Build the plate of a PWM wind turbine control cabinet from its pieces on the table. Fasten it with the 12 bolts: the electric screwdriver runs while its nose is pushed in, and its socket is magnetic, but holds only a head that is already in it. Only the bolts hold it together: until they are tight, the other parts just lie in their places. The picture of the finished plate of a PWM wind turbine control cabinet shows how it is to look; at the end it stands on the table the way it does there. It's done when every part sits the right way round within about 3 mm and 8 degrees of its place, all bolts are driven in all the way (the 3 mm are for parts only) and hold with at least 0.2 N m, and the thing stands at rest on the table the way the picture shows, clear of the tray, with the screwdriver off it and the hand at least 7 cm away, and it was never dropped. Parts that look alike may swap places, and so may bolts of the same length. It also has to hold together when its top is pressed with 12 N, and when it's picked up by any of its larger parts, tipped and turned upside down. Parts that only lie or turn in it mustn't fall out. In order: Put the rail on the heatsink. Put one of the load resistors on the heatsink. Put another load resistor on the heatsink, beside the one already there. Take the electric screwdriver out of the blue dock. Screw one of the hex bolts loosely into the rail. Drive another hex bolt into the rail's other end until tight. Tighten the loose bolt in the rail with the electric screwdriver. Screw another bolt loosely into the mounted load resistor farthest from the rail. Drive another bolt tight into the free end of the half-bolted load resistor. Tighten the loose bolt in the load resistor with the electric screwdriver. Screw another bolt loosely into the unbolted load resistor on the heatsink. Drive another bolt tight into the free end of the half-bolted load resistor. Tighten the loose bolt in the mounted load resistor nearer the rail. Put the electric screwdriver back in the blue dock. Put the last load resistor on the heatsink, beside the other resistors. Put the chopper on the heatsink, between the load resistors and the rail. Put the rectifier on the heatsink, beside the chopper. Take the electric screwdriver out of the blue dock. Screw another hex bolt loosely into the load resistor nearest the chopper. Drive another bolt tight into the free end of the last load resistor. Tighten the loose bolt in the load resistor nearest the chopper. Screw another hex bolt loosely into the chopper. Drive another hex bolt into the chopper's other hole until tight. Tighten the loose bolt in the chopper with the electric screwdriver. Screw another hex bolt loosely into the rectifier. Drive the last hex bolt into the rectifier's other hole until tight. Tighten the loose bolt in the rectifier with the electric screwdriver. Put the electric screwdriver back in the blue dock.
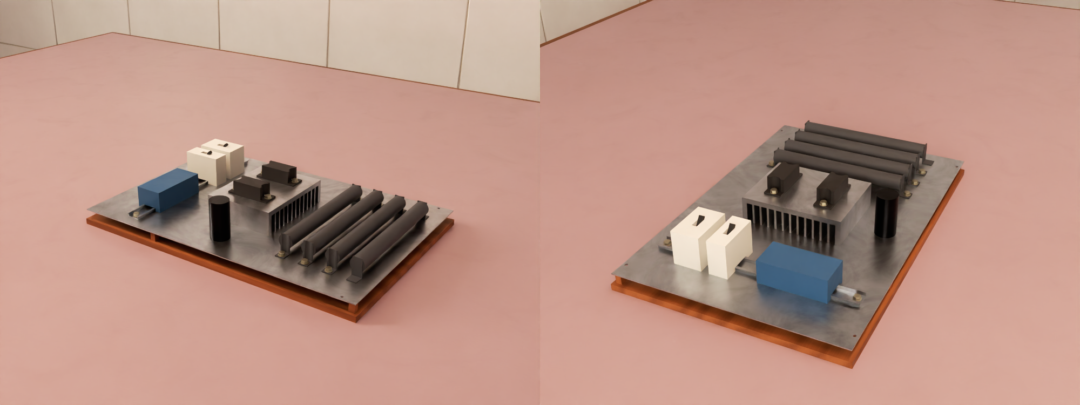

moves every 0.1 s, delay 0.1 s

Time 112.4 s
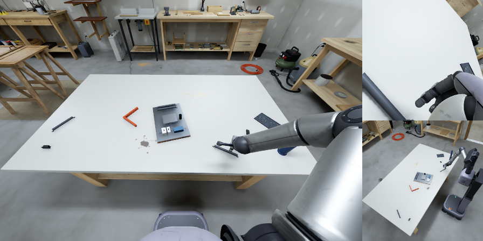C550 R568656331498600495545506589012t513522605i513557606m505537562r491534555e583546282 E500550

R494513504500501500500
R492517506
R492519507
R494517506500501500500
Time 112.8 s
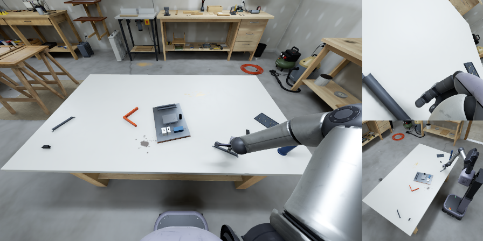C550 R567660332498600494545506589012t513522605i513557606m505537562r491534555e582549284 E500550

R496515503
R497513501
R498512500
R498511499
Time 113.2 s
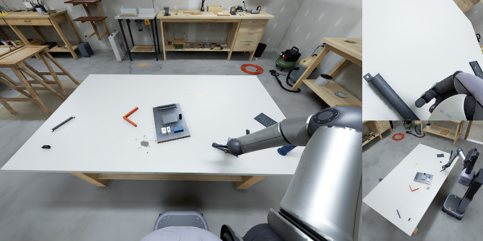C550 R566665333498600494546506589012t513522605i513557606m505537562r491534555e581554288 E500550

R498509499
R499506499
hold
hold
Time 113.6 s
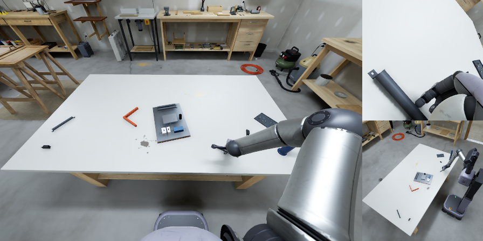C550 R565668333498600494546506589012t513522605i513557606m505537562r491534555e581557289 E500550

R499500500
Rt500505500i500494500
Rt500506500
Ri501493500
Rt500505500i501493500
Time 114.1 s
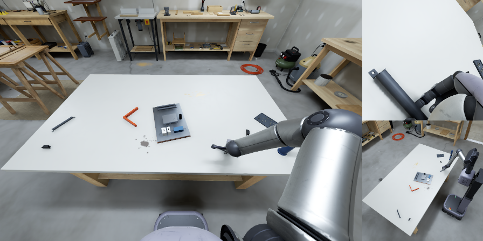C550 R565668333498600494546506589007t513525605i513553606m505537562r491534555e581557289 E500550

Rt500505500i500498499
Rt500502499i501495498
Rt500505498i501491497m500500498r500500499
Rm500500497r500500498
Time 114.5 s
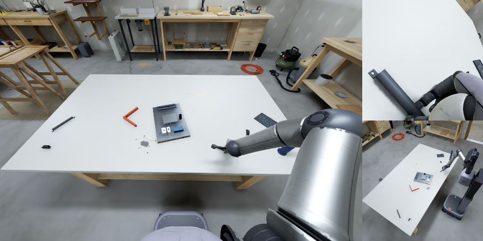C550 R565668333498600494546506589004t513528605i513552606m505537562r491534555e581557289 E500550

Rt500507498
Rt501507498i501493498m500500497r500500498
Rr500500498
Rm500500497r500500498
R499498499r500500498
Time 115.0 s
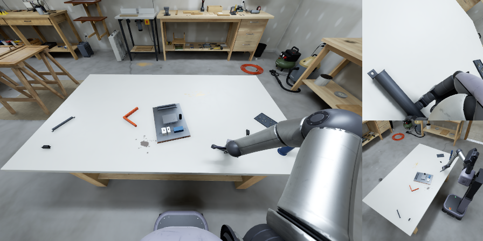C550 R565668333498600494546506589003t513527604i513550606m505537558r491534552e581557289 E500550

R499496499m500500498r500501498e503498497
R499492499
R500486499
R500482499
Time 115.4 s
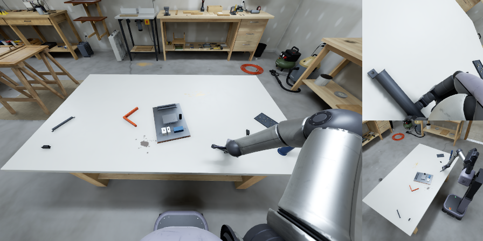C550 R565667333498600494546506589004t513527605i513550606m505537556r491535550e582557289 E500550

R499478499
R499476500
R499481500
R499487500
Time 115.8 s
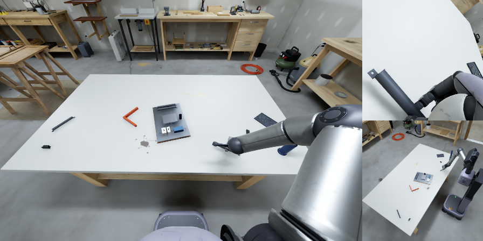C550 R566661333498600494546506589004t513527605i513550606m505537556r491535550e581552286 E500550

hold
R500496499
hold
hold
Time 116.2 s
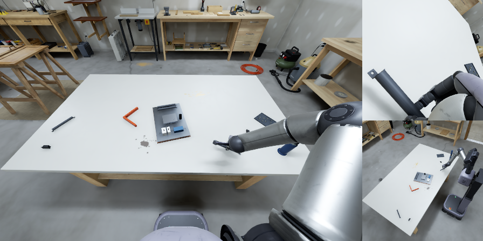C550 R566659333498600494546506589004t513527605i513550606m505537556r491535550e581549285 E500550

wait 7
R499498500
R498497500
R498492500
R498484499
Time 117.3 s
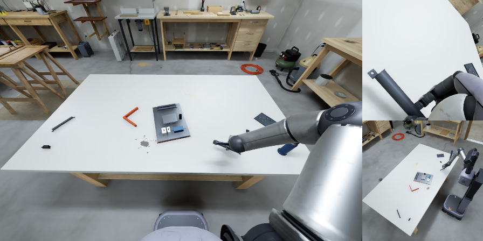C550 R566658333498600494546506589004t513527605i513550606m505537556r491535550e581549285 E500550

R499477499e498482490
R499472499
R499474499
R499481499
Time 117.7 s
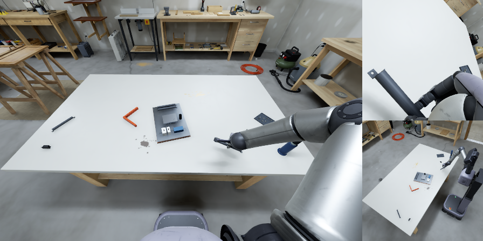C550 R565652333498600494546506589004t513527605i513550606m505537556r491535550e580544283 E500550

R499488499
hold
hold
hold
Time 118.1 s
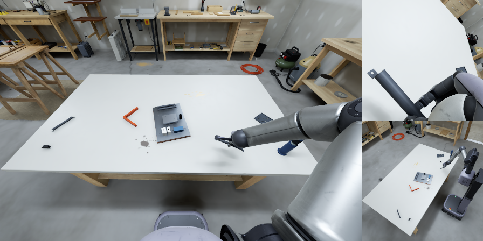C550 R565648333498600494546506589004t513527605i513550606m505537556r491535550e579540281 E500550

hold
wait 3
B501503500
B503509500
B506517500
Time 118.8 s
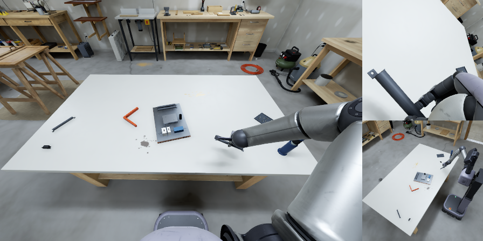C550 R565648333498600494546506589004t513527605i513550606m505537556r491535550e578540281 E500550

B508524500
B510531500
B513538499
B515545499
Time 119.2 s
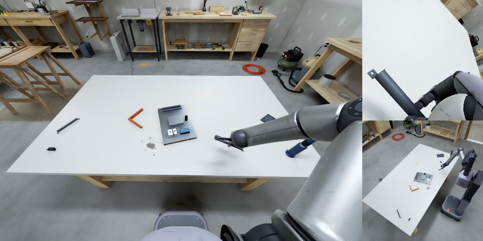C550 R565648333498600494546506589004t513527605i513550606m505537556r491535550e580540280 E500550

B516550500
B518555500
B520559499
B521562499
